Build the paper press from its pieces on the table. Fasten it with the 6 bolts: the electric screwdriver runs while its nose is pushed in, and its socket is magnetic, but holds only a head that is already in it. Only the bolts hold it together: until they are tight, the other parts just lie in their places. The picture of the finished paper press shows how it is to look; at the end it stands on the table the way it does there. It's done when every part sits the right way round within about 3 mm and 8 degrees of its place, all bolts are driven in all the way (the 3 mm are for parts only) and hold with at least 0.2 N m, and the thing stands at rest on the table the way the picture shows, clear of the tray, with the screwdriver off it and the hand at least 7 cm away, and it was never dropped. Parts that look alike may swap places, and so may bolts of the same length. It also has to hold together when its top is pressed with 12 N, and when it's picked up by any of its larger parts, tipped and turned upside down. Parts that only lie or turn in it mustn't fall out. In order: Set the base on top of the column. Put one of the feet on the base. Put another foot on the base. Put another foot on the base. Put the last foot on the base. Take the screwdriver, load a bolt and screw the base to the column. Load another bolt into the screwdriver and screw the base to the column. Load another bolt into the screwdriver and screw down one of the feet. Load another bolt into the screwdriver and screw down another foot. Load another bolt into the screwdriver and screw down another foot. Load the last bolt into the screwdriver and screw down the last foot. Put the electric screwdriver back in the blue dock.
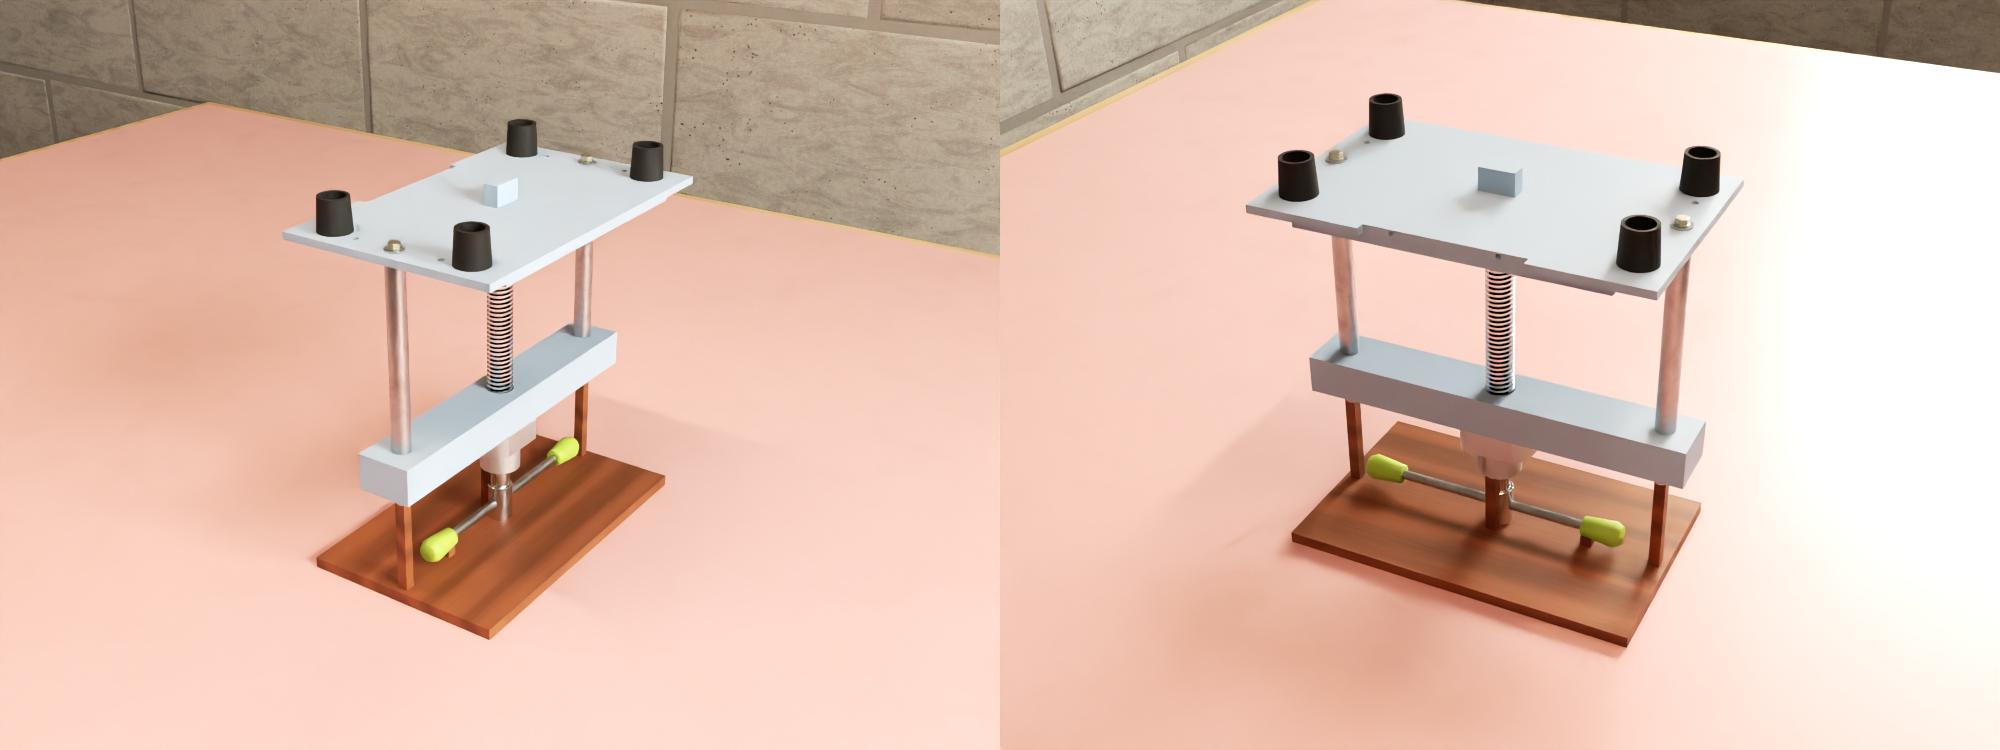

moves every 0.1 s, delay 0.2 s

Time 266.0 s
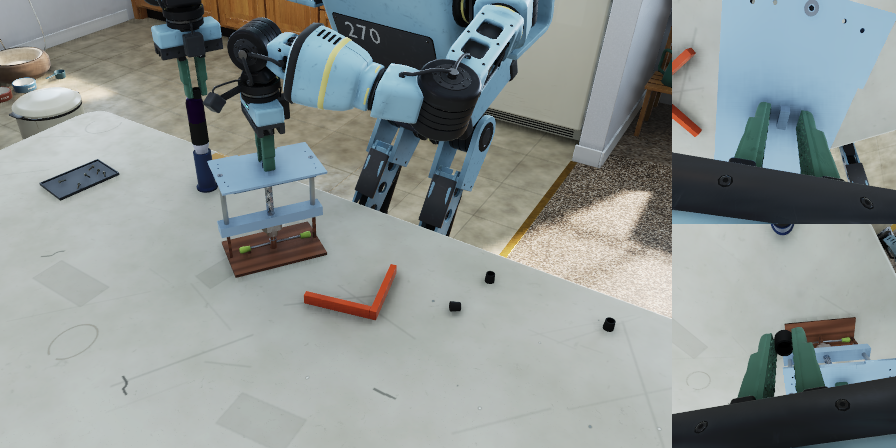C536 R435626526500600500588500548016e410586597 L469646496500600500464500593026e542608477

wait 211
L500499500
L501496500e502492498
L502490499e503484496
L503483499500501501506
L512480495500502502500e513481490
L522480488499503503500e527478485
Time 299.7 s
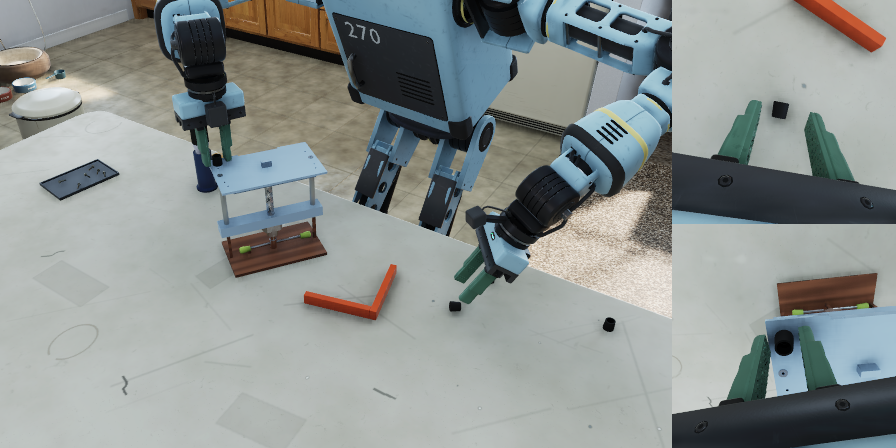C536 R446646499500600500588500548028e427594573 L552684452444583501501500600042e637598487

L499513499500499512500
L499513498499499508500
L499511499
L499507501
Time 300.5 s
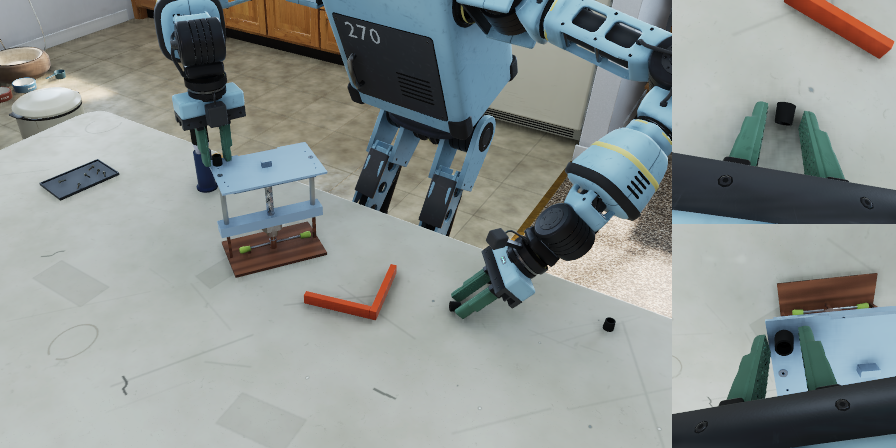C536 R446646499500600500588500548028e427594573 L551692452430571499499500600031e636602487

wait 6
L500500500500500500469
hold
hold
hold
hold
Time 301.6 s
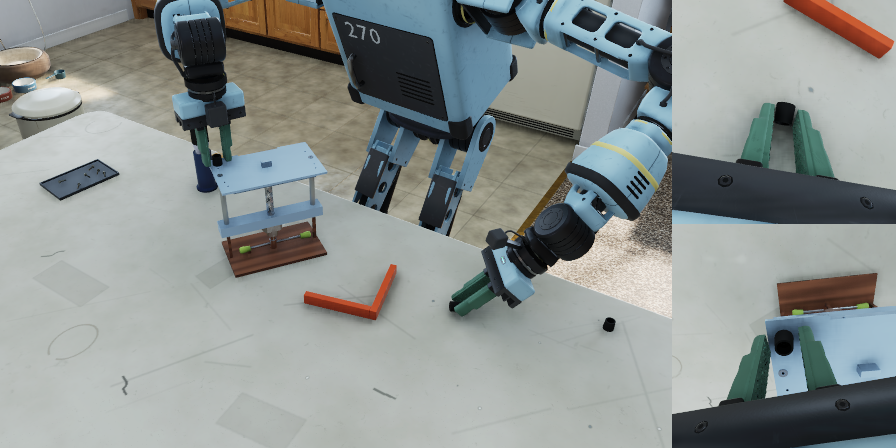C536 R446646499500600500588500548028e427594573 L551692452430571499499500600016e636602487

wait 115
L500499500
R500498500 L500498500
R500495500 L500493500501500501500
R499490501 L499486500503499501500
R496487503500499500500 L495478501508497501500
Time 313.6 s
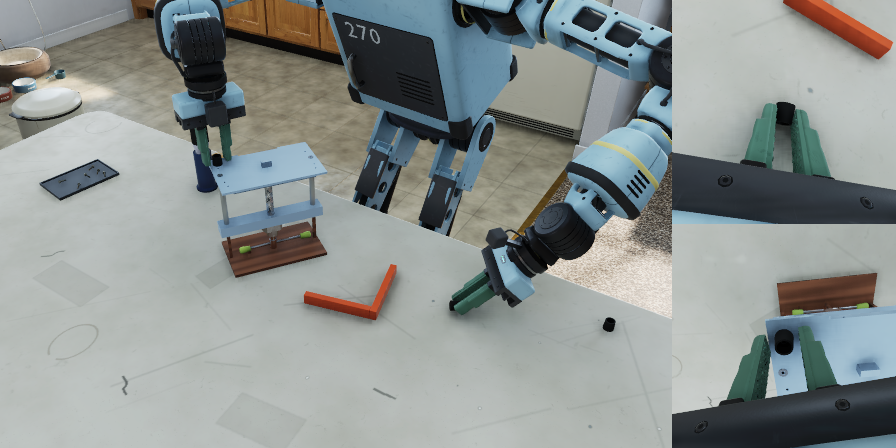C536 R446645498500600500588500548028e427594573 L551690452429571499499500600015e636601487

R487487508500497500500 L486470504515493503500
R477493514500495500500 L478466507522490503500
R468503520500494500500 L470466509527489502500
R464513523501493500500 L464468511529489501500
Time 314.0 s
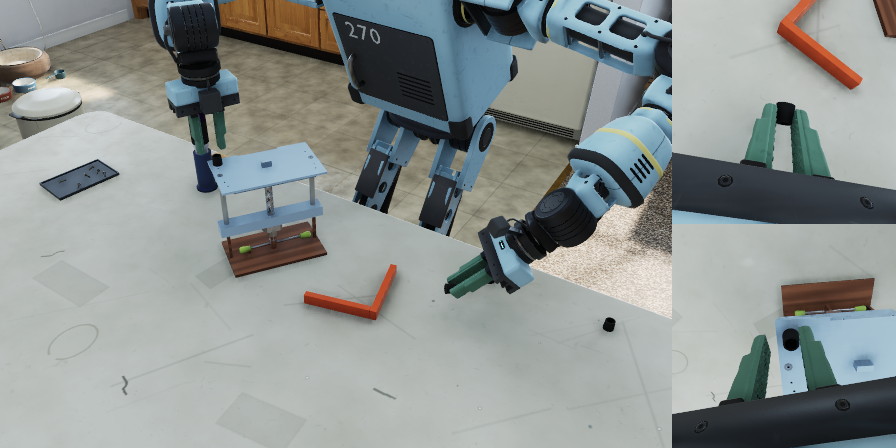C536 R441640502500600500586500552028e423592577 L545678453427567507490479597015e637598487

R462520524501493500500 L461471510530489500500
R463524524500493500503e482509528 L460473510530489498500
R464525523500492500500 L459474511530489495500
R464526522500492500496 L458474512529489493500e473506482
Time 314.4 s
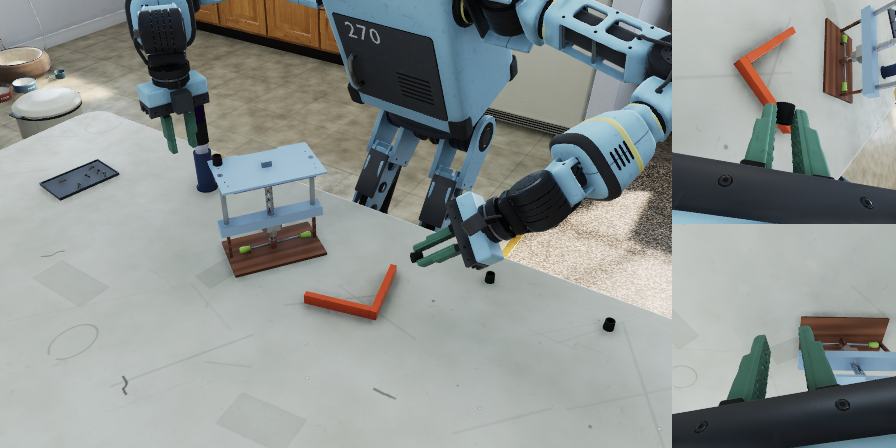C536 R425648512500600500580500560031e415596589 L529665458424561524475440575015e631603483

R464528522500493500500 L457476513529490490500
R464530522500493500500 L456476513528490489500
R465530522500492500500 L456477513528490487500
R466531522500492500500e495510519 L457479512527490485500
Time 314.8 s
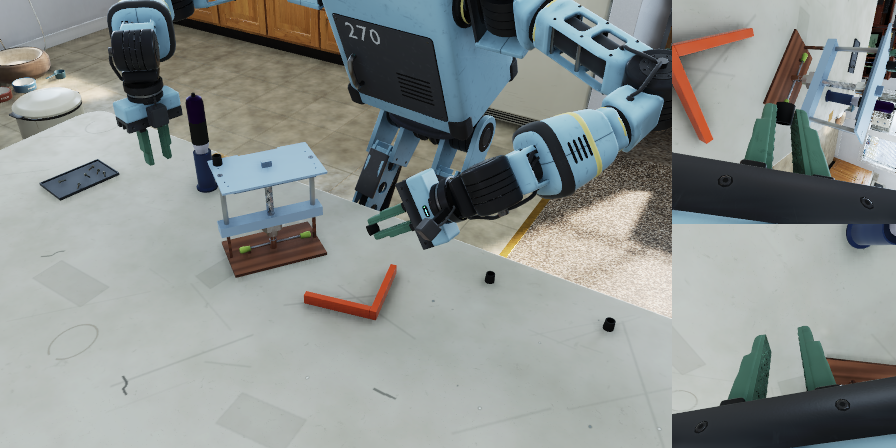C536 R409660522501600500572499569027e410601599 L510654463428558538456419539015e618605475

R467532521500493500500 L456480512525490483500
R470533519500493501500 L455480512524490481500
R477533516500494501500 L456482513523490479500
R484525511500496500500 L455482513521489478500
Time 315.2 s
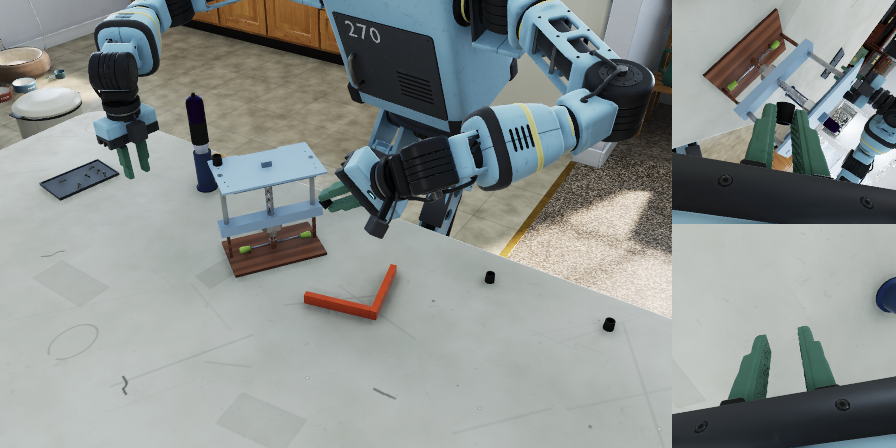C536 R395674531501600500564499577027e409607606 L491646469437558551432426500015e598605468

R492514506500498500500 L455484512519489477500e443484495
R497506502 L454485512518489477500
R499502500 L454487512516488476500
R500502500500499500500 L457493512514488475500
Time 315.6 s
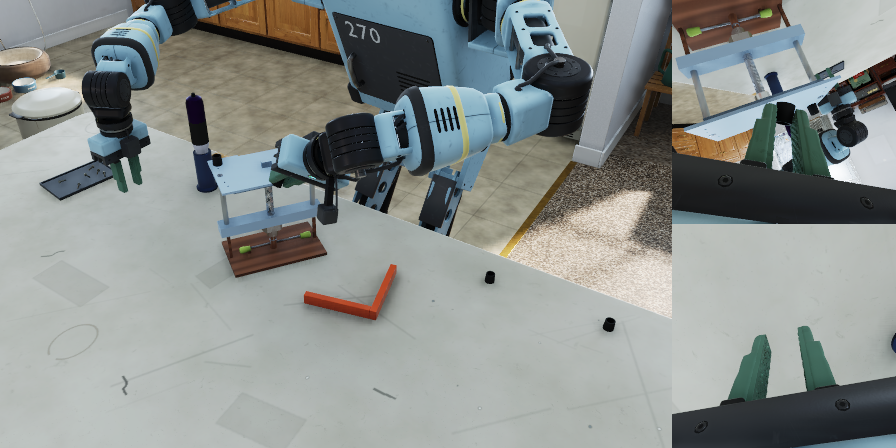C536 R391681534500600500560500580027e409610607 L471638474449561560414458470015e573599466

L464499510511489477500
L473504507508492482500
L485504503504495490500
L495504501502497496500
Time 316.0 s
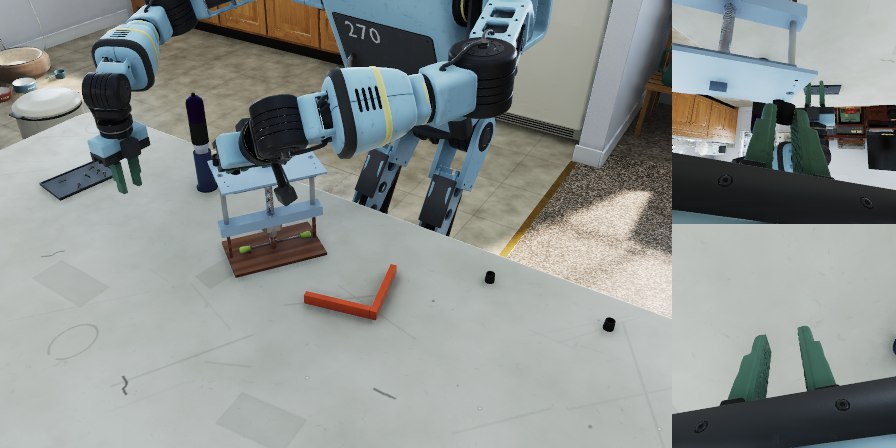C536 R391682534500600500560500580027e409610607 L455637479461566564412494452015e549595472

L499503500501499498500
L499502501
hold
hold
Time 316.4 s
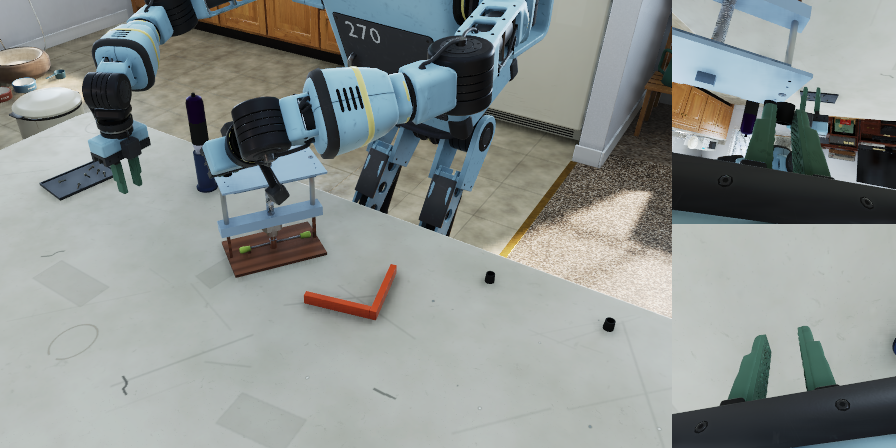C536 R391682534500600500560500580027e409610607 L454638479462566565413500450015e545596473

L500500501
hold
L500500500
hold
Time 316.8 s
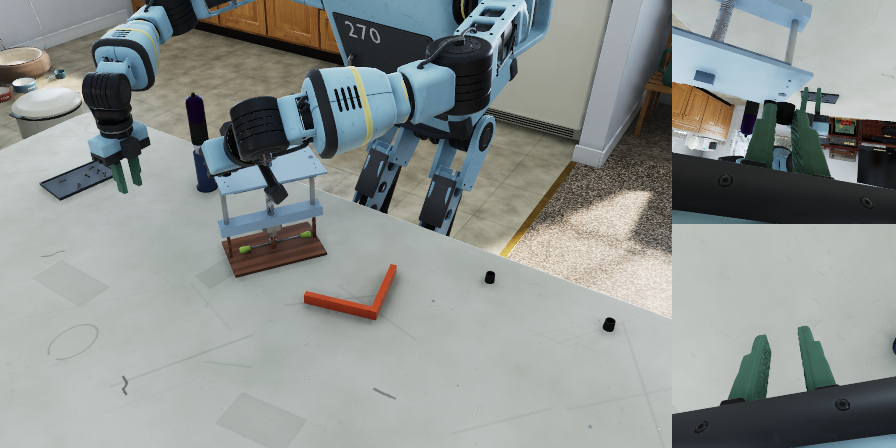C536 R391682534500600500560500580027e409610607 L453638479462566565413499450015e546596473

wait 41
L500501500
L500504500
L500507500
L501510500e500501500
L501510500
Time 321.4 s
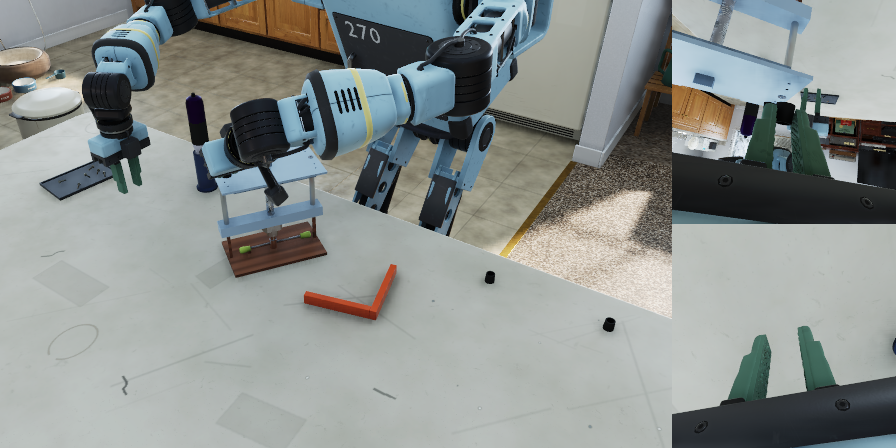C536 R391682534500600500560500580027e409610607 L454640479462566565413499450015e545597473

L501508499
L500507499
L499504500
hold
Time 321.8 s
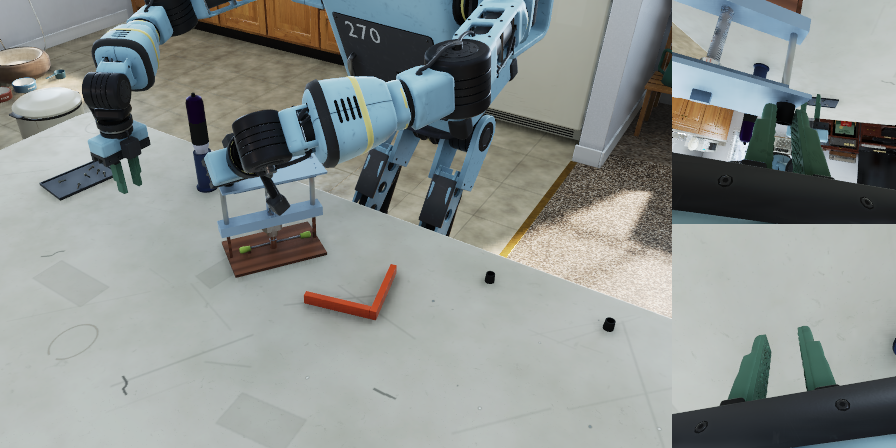C536 R391682534500600500560500580027e409610607 L454644479462566565413499450015e545598473

L500501500
hold
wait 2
L500500500500500499514
L500500500500500499513
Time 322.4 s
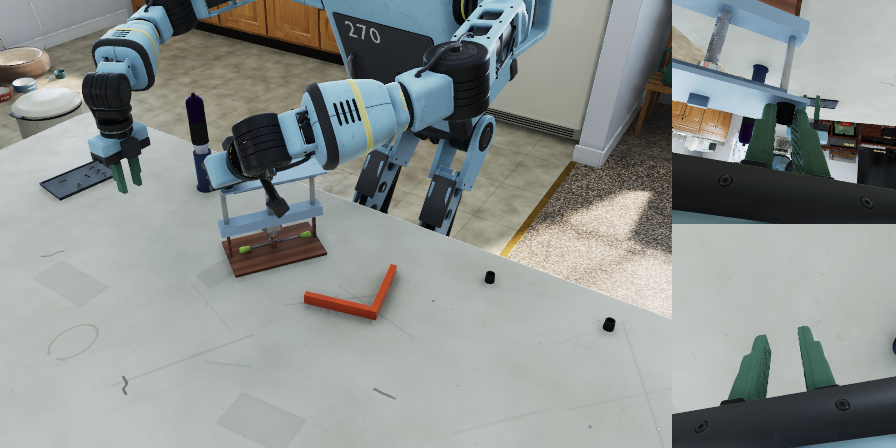C536 R391682534500600500560500580027e409610607 L454644479462566565413499450015e545598473

hold
hold
hold
hold
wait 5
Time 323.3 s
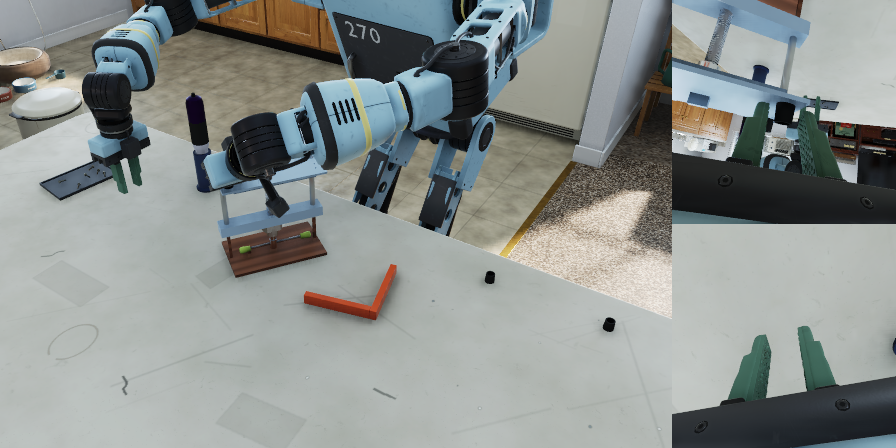C536 R391682534500600500560500580027e409610607 L454644479463567565413500450028e545598474

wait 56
L500499500
L501496500
L502489500500501500500
L505483500499504500504
L514480499497511499500
L525481498495518498500
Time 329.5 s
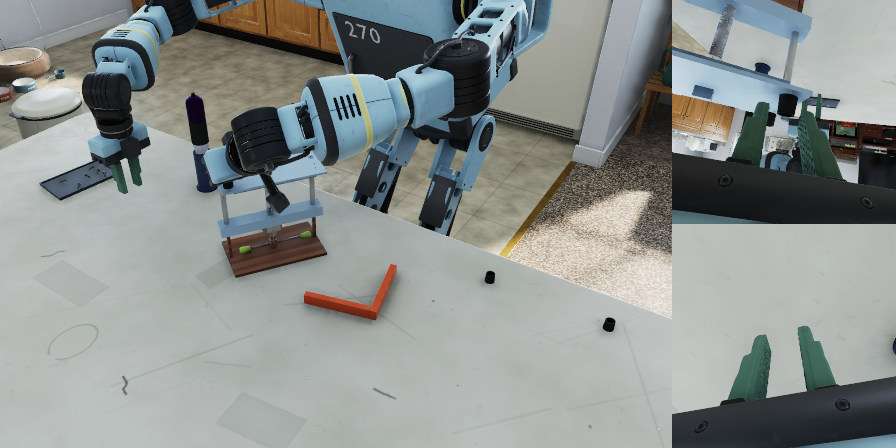C536 R391682534500600500560500580027e409610607 L455640479465567565412500452032e545596473

L538488498493524497500
L547497497491527497500
L552504496490530498500e517488493
L553509496490531499505
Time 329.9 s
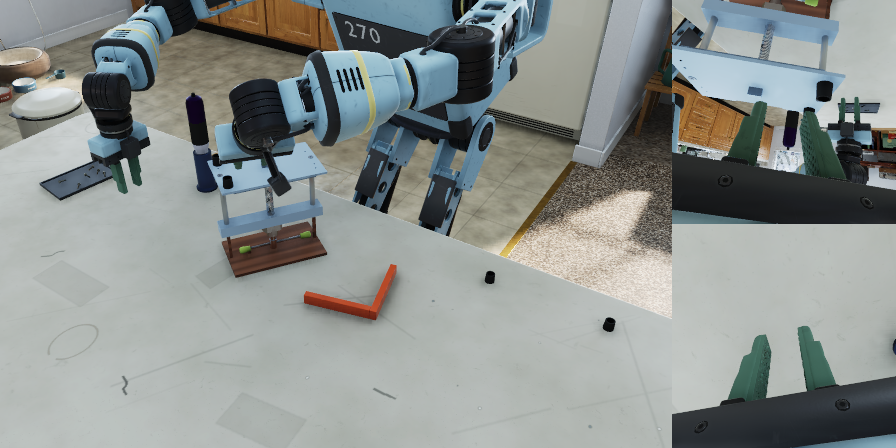C536 R391682534500600500560500580027e409610607 L470635478489575566401499483032e548591472

L552512497491530500500
L552513496491530502503
L552515496491531503500e532494492
L551516496491531503500
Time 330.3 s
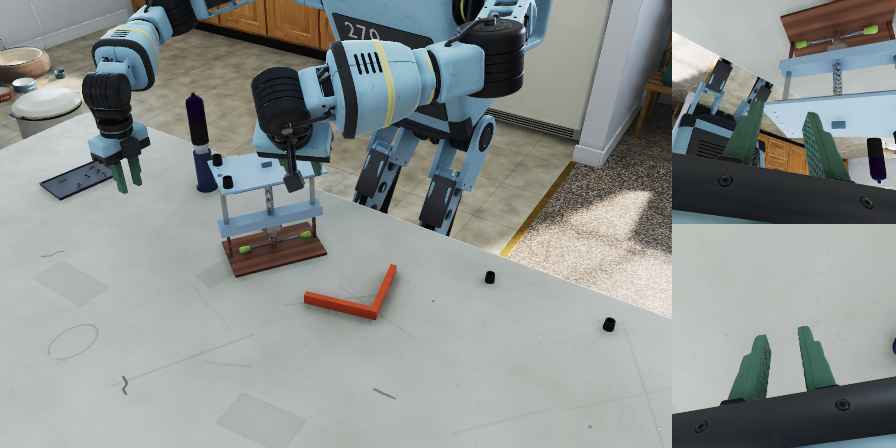C536 R391682534500600500560500580027e409611607 L492639477515584553404499528036e559588468

L550518495491530504500
L550519495492530505503
L549518495493530506500
L548518496494530507505e545501500
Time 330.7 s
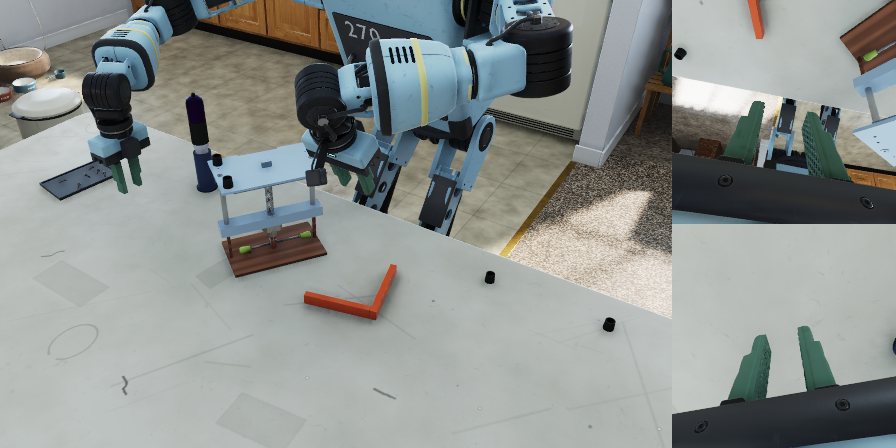C536 R391682534500600500560500580027e409610607 L514647475528591531426499568036e575587465

L547520496495529508500
L547521496496529508500
L547523496497530508500
L546524496498530509500
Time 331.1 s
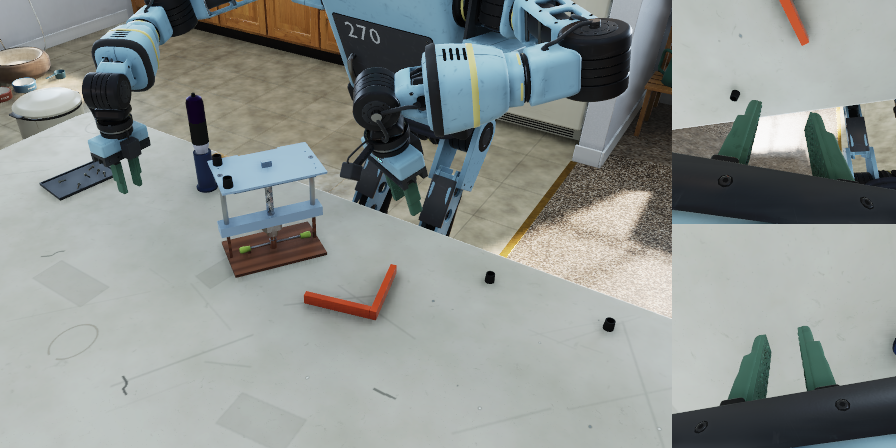C536 R391682534500600500560500580027e409611607 L535656473526596511463499593041e597589467

L546524496499529509500
L546526496500529509500
L544528496501530509500
L540529496501529509500
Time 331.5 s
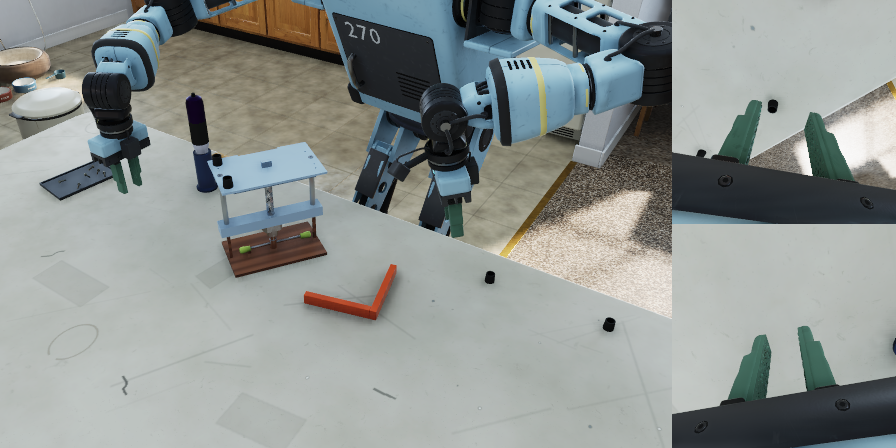C536 R391682534500600500560500580027e409611607 L555667471514599500507499600041e622593476

L532530497502526508500
L523527498502521507500
L513517499502513504500
L505508500501506501500
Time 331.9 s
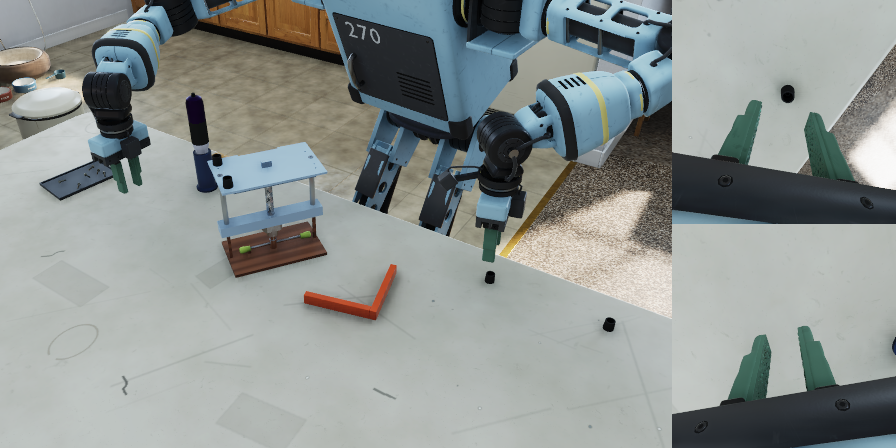C536 R391682534500600500560500580027e409611607 L569679470501600500544500590041e638595488

L501503500500502500500
L501502500500501500500
hold
hold
